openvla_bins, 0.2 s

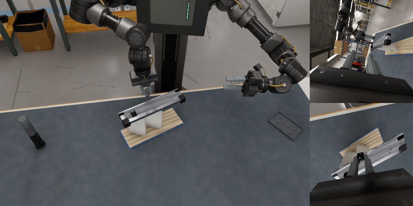R -36 -51 1142, 10 62 77, 98 -20 4, 18. L 299 -82 1054, -100 -4 2, -1 62 79, 38. Base. Camera 1099, 1 -62 -78

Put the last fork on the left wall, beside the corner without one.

161 125 124 126 107 114 35 128 128 128 128 128 128 89 128 128 128
